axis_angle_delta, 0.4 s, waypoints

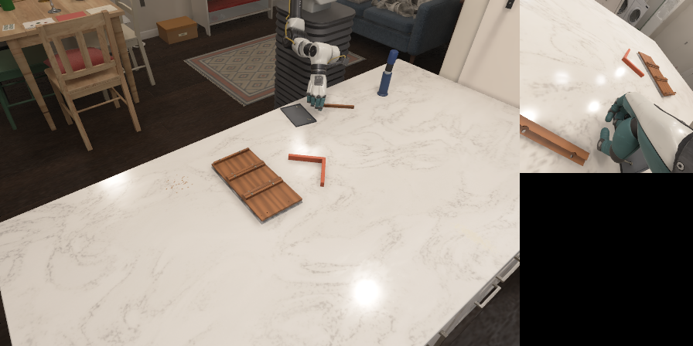R 574 -488 24, -3 5 -100, 74 -67 -5, 5, tips 17 32 107, 18 59 108, 7 44 75, -10 40 66, -21 39 60. Base. Camera 1497 -1433 832, -61 42 -67, 58 82 -1

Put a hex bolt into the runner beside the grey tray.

position: -0.8 -7.3 0.3; rotation: -0.86 -0.47 0.20 3.1; gripper: 0.0; thumb: 0.1 0.9 -0.4; index: 0.2 -0.8 -0.4; middle: 0.0 0.0 -0.3; ring: 0.0 0.0 -0.3; little: 0.0 0.0 -0.3
base: 0.0 0.0 0.0
